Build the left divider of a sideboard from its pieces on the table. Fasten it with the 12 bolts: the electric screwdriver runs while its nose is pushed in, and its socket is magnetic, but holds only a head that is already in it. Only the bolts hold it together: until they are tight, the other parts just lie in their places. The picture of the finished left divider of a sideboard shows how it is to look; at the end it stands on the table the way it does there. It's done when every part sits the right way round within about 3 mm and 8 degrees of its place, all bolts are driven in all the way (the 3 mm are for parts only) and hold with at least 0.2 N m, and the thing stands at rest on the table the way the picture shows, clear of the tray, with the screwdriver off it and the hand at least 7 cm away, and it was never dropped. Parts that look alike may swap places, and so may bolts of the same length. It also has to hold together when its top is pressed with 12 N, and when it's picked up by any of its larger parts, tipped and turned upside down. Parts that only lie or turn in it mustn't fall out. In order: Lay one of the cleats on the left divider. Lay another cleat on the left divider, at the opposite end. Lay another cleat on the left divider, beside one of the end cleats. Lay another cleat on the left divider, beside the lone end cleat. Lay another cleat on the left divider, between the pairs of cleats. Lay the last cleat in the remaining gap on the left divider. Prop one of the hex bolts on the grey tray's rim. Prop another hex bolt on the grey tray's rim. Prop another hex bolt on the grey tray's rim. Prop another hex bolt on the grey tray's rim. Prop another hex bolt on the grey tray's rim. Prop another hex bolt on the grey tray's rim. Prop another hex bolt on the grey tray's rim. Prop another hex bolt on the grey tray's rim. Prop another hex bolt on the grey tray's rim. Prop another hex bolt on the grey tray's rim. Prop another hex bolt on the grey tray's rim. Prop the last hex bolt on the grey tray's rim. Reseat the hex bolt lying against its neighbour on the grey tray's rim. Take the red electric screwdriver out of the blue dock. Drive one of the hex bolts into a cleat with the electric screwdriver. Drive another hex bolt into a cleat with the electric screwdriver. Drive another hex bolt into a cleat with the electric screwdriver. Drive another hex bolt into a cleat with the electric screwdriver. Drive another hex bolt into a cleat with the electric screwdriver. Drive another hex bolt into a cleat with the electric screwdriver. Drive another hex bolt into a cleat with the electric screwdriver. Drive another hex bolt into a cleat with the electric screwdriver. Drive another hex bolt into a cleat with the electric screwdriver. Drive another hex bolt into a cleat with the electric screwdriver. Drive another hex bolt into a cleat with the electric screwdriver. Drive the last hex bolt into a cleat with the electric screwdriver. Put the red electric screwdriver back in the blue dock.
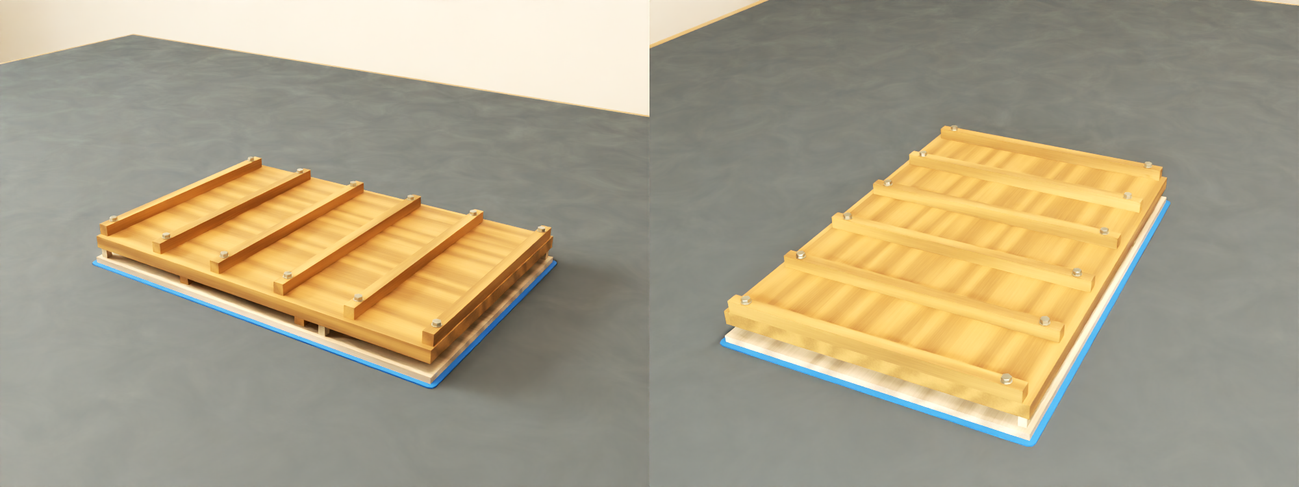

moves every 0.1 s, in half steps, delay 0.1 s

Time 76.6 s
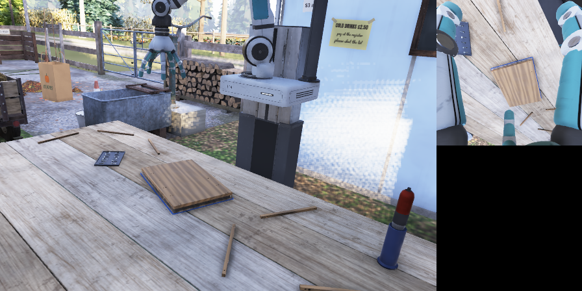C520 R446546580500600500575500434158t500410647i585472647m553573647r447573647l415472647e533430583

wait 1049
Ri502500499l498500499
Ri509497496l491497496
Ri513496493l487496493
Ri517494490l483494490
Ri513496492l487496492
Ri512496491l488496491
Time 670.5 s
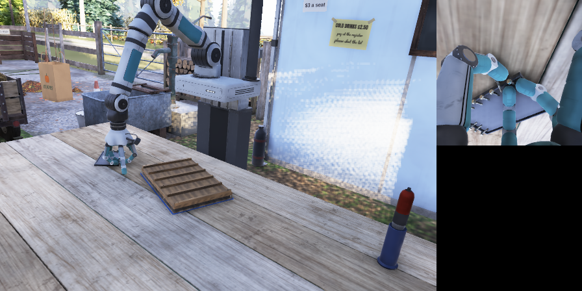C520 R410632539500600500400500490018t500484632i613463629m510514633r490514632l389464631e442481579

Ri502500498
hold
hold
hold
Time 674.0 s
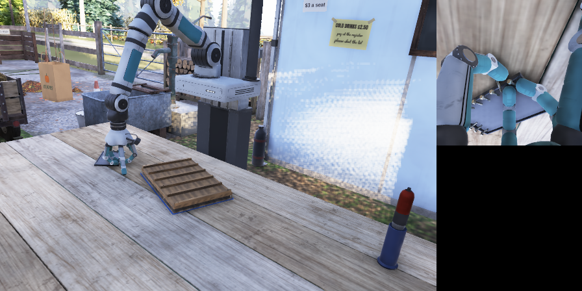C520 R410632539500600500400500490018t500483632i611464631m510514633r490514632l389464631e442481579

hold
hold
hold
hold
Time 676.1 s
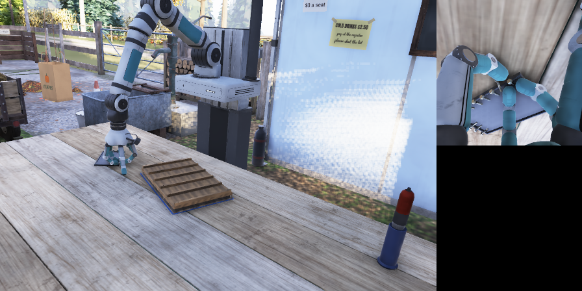C520 R410632539500600500400500490018t500483632i611464631m510514633r490514632l389464631e442481579

hold
hold
hold
hold
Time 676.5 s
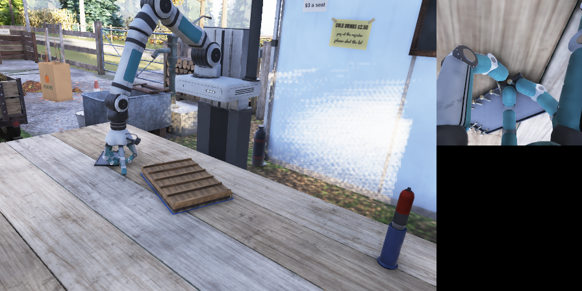C520 R410632539500600500400500490018t500483632i611464631m510514633r490514632l389464631e442481579

Rm501501501
hold
hold
hold
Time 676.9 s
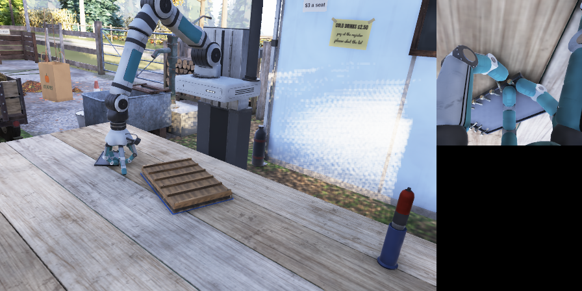C520 R410632539500600500400500490018t500483632i611464631m510514633r490514632l389464631e442481579

hold
hold
hold
hold
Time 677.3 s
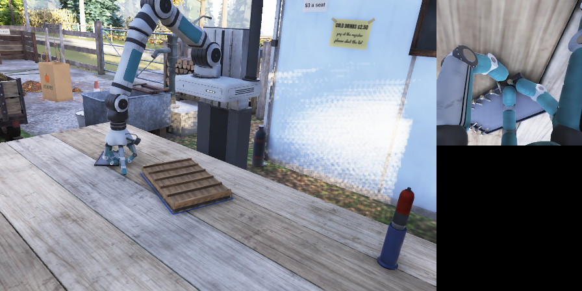C520 R410632539500600500400500490018t500483632i611464631m510514633r490514632l389464631e442481579

hold
hold
hold
hold
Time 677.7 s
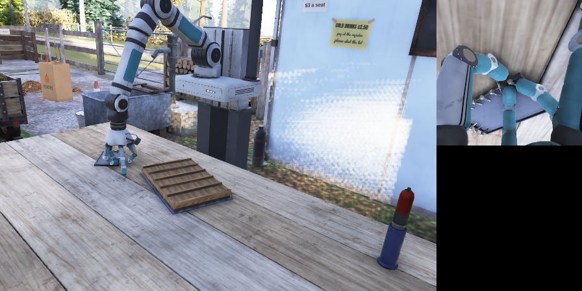C520 R410632539500600500400500490018t500483632i611464631m510514633r490514632l389464631e442481579

hold
hold
hold
hold
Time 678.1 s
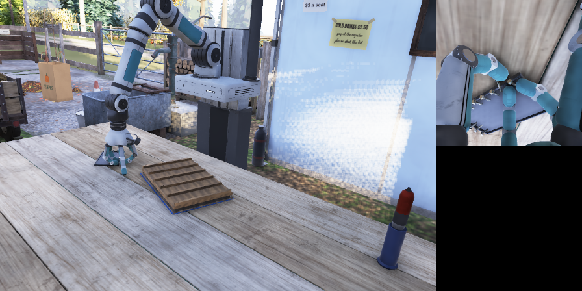C520 R410632539500600500400500490018t500483632i611464631m510514633r490514632l389464631e442481579

hold
hold
hold
hold
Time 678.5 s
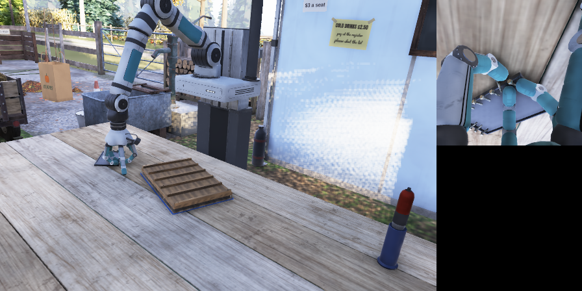C520 R410632539500600500400500490018t500483632i611464631m510514633r490514632l389464631e442481579

hold
hold
hold
hold
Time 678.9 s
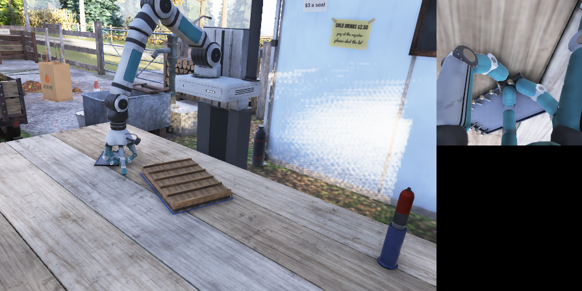C520 R410632539500600500400500490018t500483632i611464631m510514633r490514632l389464631e442481579

hold
hold
hold
hold
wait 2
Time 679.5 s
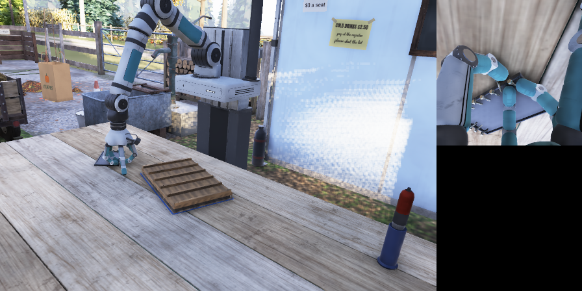C520 R410632539500600500400500490018t500483632i611464631m510514633r490514632l389464631e442481579

hold
hold
hold
hold
hold
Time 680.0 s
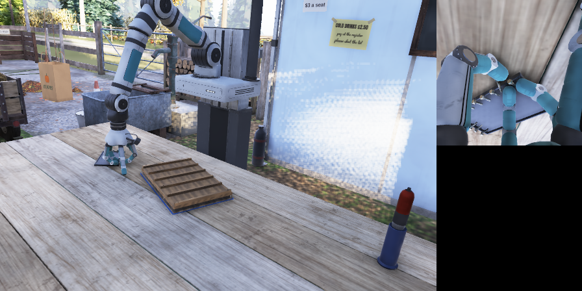C520 R410632539500600500400500490018t500483632i611464631m510514633r490514632l389464631e442481579

hold
hold
hold
hold
hold
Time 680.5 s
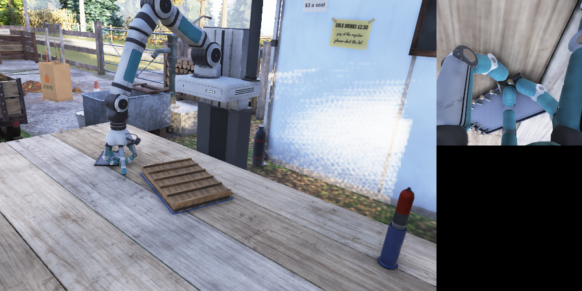C520 R410632539500600500400500490018t500483632i611464631m510514633r490514632l389464631e442481579

hold
hold
hold
hold
hold
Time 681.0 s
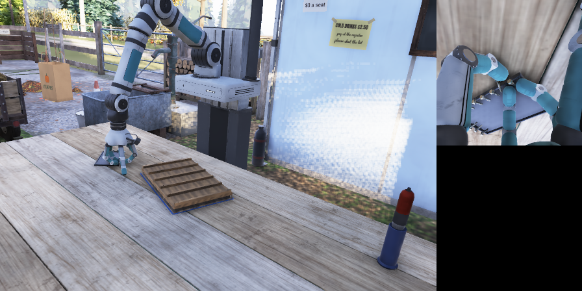C520 R410632539500600500400500490018t500483632i611464631m510514633r490514632l389464631e442481579

hold
hold
hold
hold
hold
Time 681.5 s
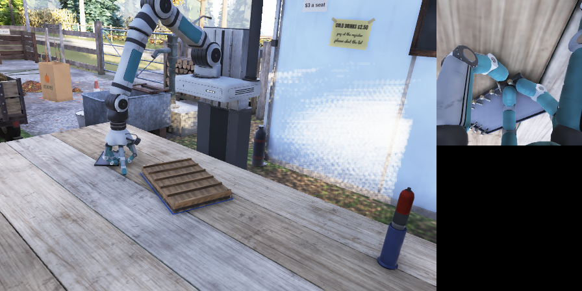C520 R410632539500600500400500490018t500483632i611464631m510514633r490514632l389464631e442481579

hold
Rm501500501
hold
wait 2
Rm501501501
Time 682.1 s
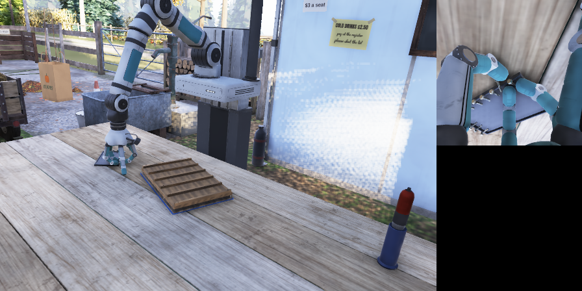C520 R410632539500600500400500490018t500483632i611464631m510514633r490514632l389464631e442481579

hold
hold
hold
hold
hold
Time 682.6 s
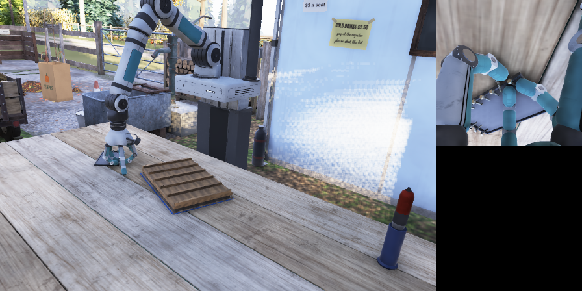C520 R410632539500600500400500490018t500483632i611464631m510514633r490514632l389464631e442481579

hold
hold
hold
hold
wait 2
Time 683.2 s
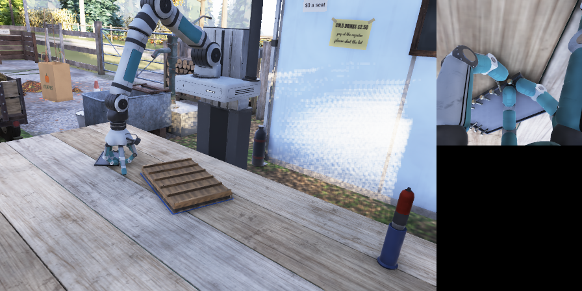C520 R410632539500600500400500490018t500483632i611464631m510514633r490514632l389464631e442481579

hold
hold
hold
hold
hold
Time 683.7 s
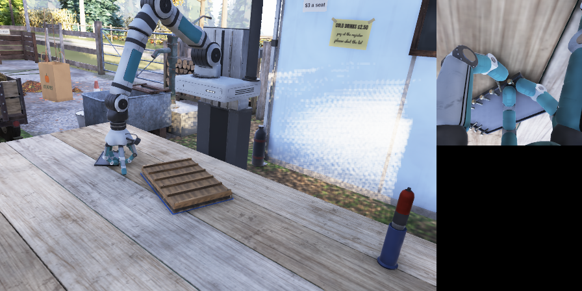C520 R410632539500600500400500490018t500483632i611464631m510514633r490514632l389464631e442481579

hold
hold
hold
hold
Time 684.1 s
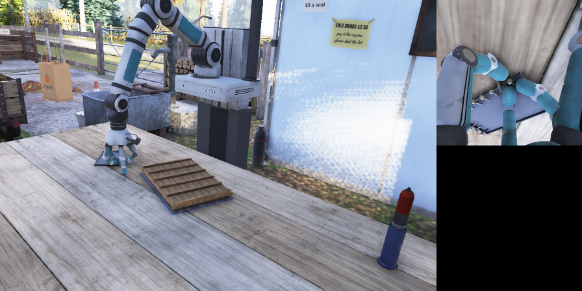C520 R410632539500600500400500490018t500483632i611464631m510514633r490514632l389464631e442481579

R499498503t500499501m502502501
R499478503
R499454503
R501448502499484498500t500499500m500500499
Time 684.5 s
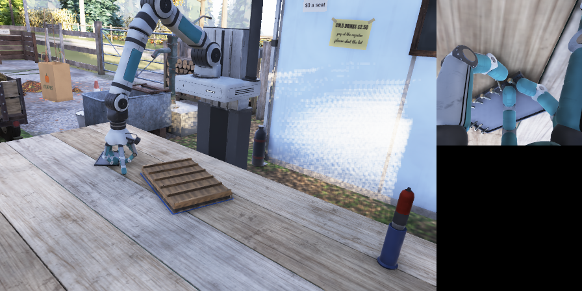C520 R410631539500600500400500490019t500483633i611464631m511515633r490514632l389464631e443480579

R501458502499460498500
R500474500499436498500m499499499
R499486498501418496500
R497494499501410496500
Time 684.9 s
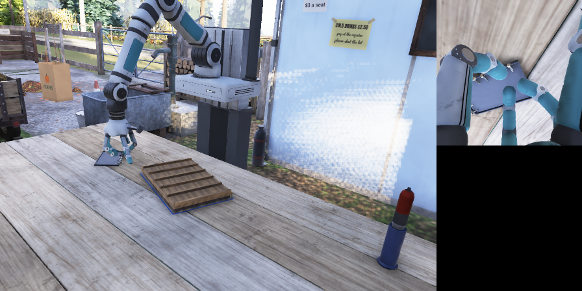C520 R410622539501600499407500463020t500482633i611464631m511515632r490514632l389464631e445474583

R497498499501408496500
R497498499501408497500
R499498498503406497500
R499498498503406497500
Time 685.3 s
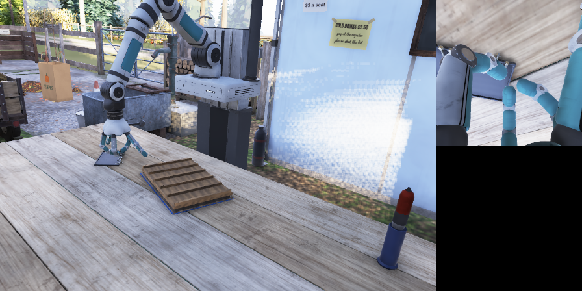C520 R410621539503600501445503417020t500482633i611464631m511514632r490514632l389464631e444475582

R500498500504406499500
R500500500502406499500
R499500498504406499500
R498500501504404501500
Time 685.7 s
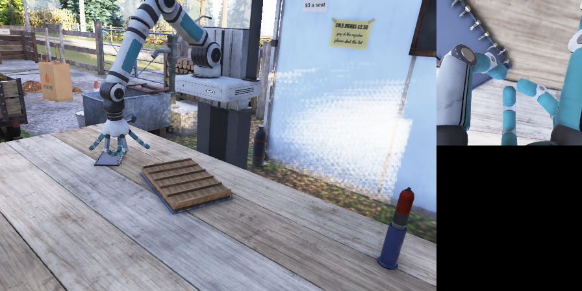C520 R410621538502600506514506401020t500482633i611464631m511514632r490514632l389464631e445476581

R500500500503404501500
R500500500503404501500
R500502500503404501500
R500506500503414503500
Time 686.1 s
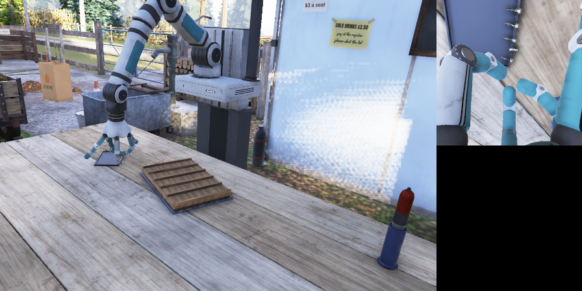C520 R409622537496600508582508443020t500482633i611464631m511514632r490514632l389464631e447476580

R498510501501426504500
R501506502501454502500
R501502504500484500500
R501498502500498500500
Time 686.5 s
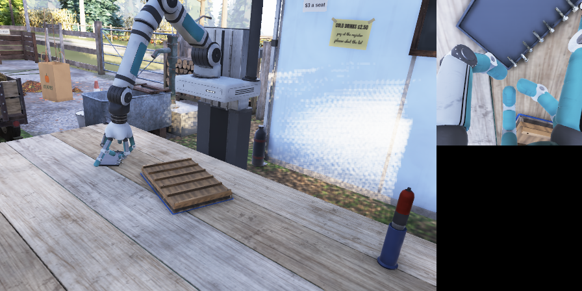C520 R409624537490599506599510493020t500482633i611464631m511514632r490514632l389464631e448476579

hold
hold
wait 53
R501504508
R502516525
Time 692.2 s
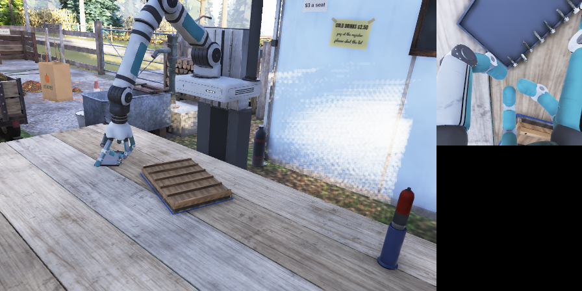C520 R409624537490599506599510494020t500482633i611464631m511514632r490514632l389464631e448476579

R503524535500502500500
R502524531
R500522523500502500500
R498516513
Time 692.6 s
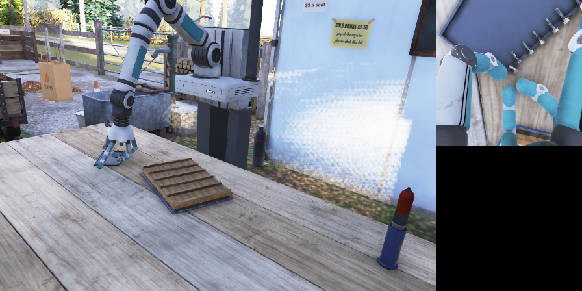C520 R410629543490599506599510493020t500482633i611464631m511514632r490514632l389464631e446477579

R499512504
R499508503
R499504503
R500502500
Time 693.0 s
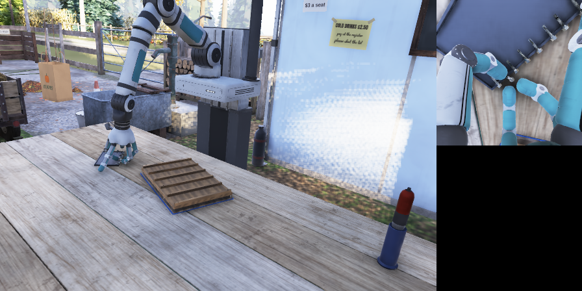C520 R409632544490599506599510493020t500482633i611464631m511514632r490514632l389464631e445480578

hold
R501500502
hold
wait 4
R504498501
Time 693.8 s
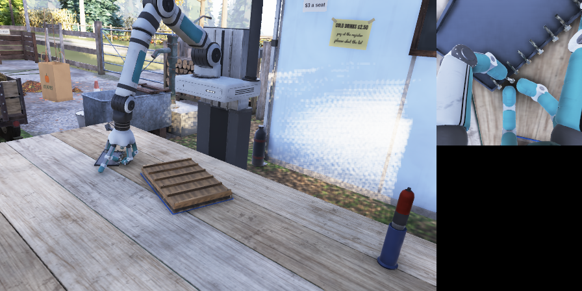C520 R409633544490599506599510493020t500482633i611464631m511514632r490514632l389464631e444480578

R511498501
R515498501
R518498502
R518498502
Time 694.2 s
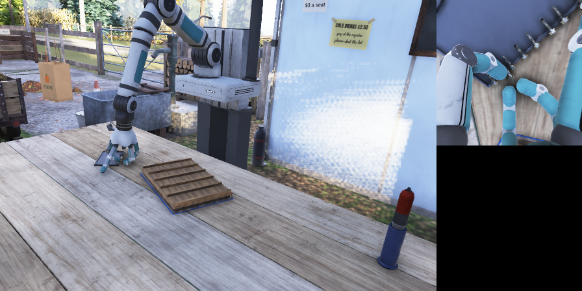C520 R412632544490599506599510493020t500482633i611464631m511514632r490514632l389464631e445480577

R517498501
R517498501
R517498501
R513498502
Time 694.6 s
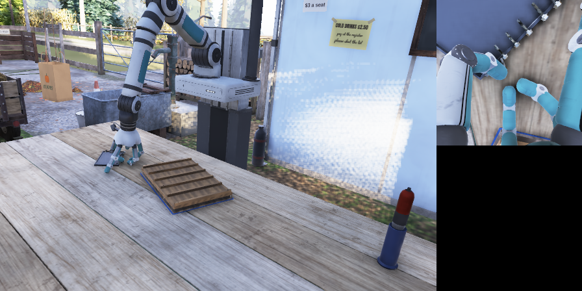C520 R416632543490599506599510493020t500482633i611464631m511514632r490514632l389464631e447479577

hold
R499500503
R494500502
R494498502
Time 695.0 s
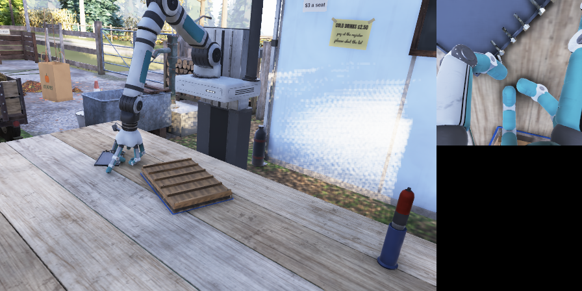C520 R417633543490599506599510493020t500482633i611464631m511514632r490514632l389464631e448479576

R497494503
R499484498
R502466489
R505458477
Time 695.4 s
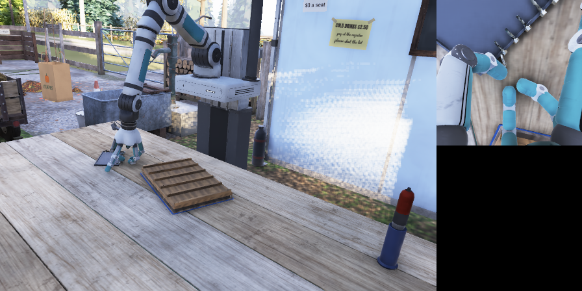C520 R416631543490599506599510493020t500482633i611464631m511514632r490514632l389464631e448478577

R509462465
R509476470
R504488486
hold
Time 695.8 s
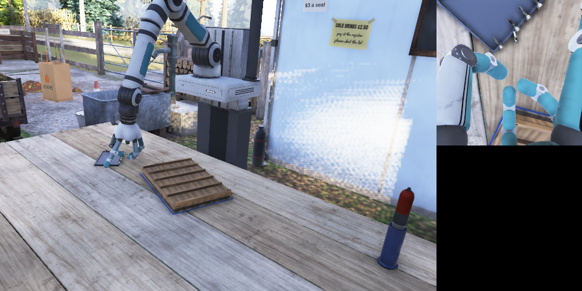C520 R418624536490599506599511493020t500482633i611464631m511514632r490514632l389464631e452474577

R499498503
hold
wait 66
R498500505498496501500t500503500i502499498m499498500r501498500
R494506513497480503500t500502499m499499499r501499499l499500499
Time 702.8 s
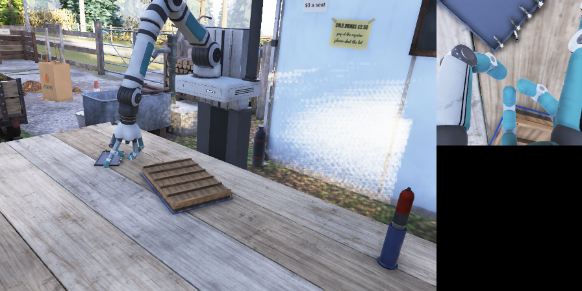C520 R418624536490599506599510493020t500482633i611464631m511514632r490514632l389464631e452474577

R489510523498466507500t500502499i499500500m499499499r501499499l501501501
R488512525496460508500t500502499i498501502m499499499r501499499l503501502
R489512523496458508500i497501502r501499500l503501502
R489510523494460508500i499500501m499499500
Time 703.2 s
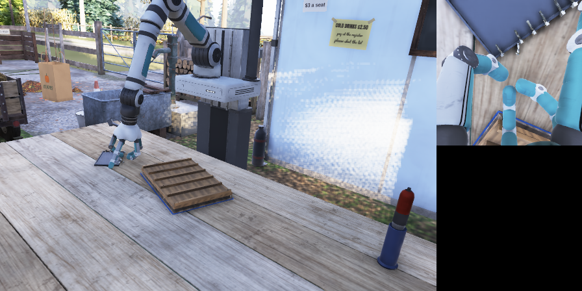C520 R416625539486599503599514510016t500484632i609465633m510513632r491513632l390465632e451474579

R488510521494462506500l499500499
R490512520496466506500t500498501i502499498m500500501r499501501l493498494
R493514517498474505500t500499501i505498495r500500501l493497494
R495514510499486503500i504499497
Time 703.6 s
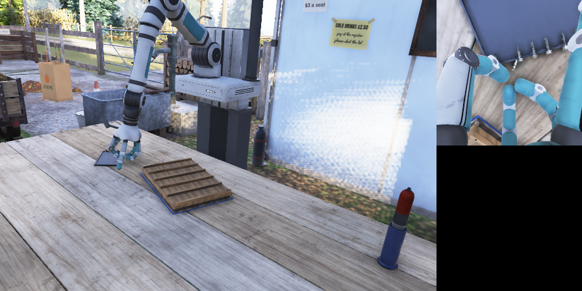C520 R413629543481598493589520541014t500485632i608465634m509512632r491512632l396467637e448474580

R498514505498496501500i507498494
R499512503i504499496l496499496
R499508503
R499504503500500500500i501500499l497499497
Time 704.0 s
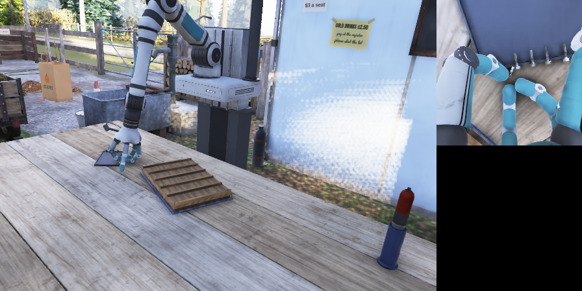C520 R412632544481598491586521547015t500485632i612464630m509513632r491512633l390464632e447476580

R501504502l496499496
Ri502499498l496499496
Ri504499496
Ri503499497
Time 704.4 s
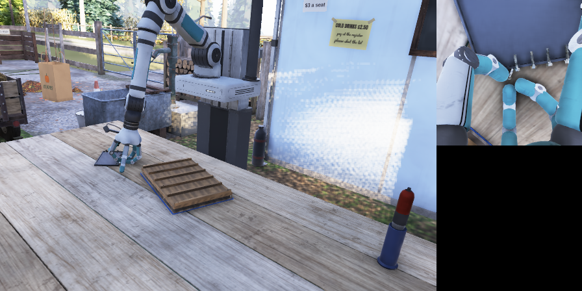C520 R412633544481598491586521547015t500485632i610464632m509513632r491512632l390464632e446477579

hold
hold
hold
hold
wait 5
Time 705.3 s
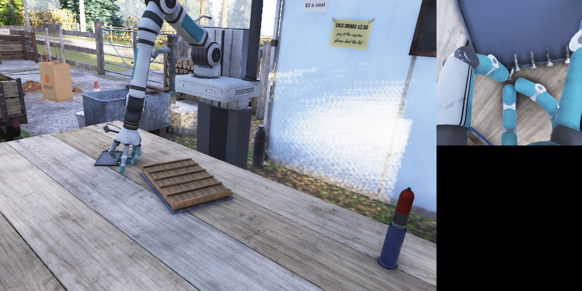C520 R412633544481598491586521547015t500485632i611464631m509513632r491512633l390464632e446477579

hold
hold
hold
hold
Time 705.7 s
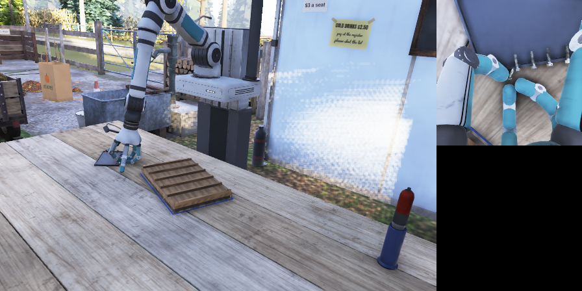C520 R412633544481598491586521547015t500485632i611464631m509513632r491512633l390464632e446477579

hold
hold
hold
hold
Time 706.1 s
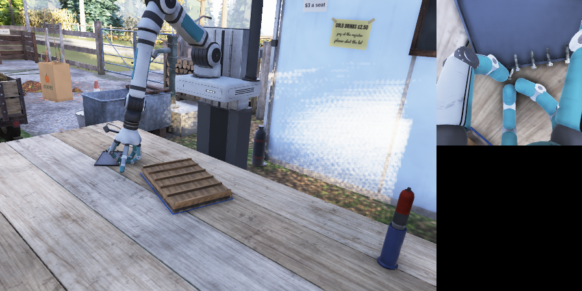C520 R412633544481598491586521547015t500485632i611464631m509513632r491512633l390464632e446477579

hold
hold
hold
hold
hold
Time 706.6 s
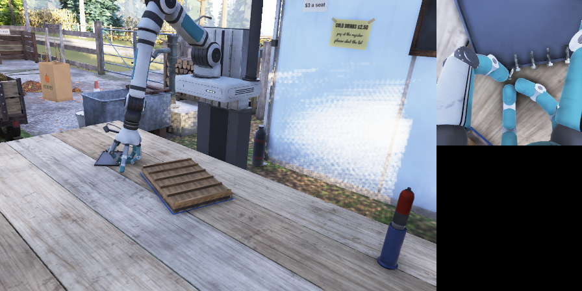C520 R412633544481598491586521547015t500485632i611464631m509513632r491512633l390464632e446477579

hold
hold
hold
hold
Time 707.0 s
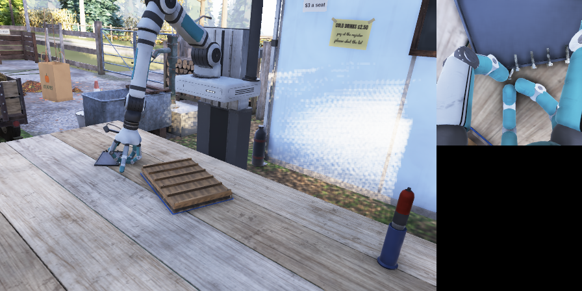C520 R412633544481598491586521547015t500485632i611464631m509513632r491512633l390464632e446477579

hold
hold
hold
hold
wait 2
